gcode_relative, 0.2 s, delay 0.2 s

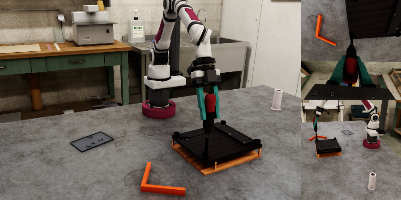R 538 -73 207, 38 -4 -93, 11 99 0, 34. Camera 1182 -538 537, -87 36 -34, 38 92 0

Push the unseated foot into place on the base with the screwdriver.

G91 G1 X2.0 Y0.2 Z0.0 A0.0 B0.0 C0.0 S0.0
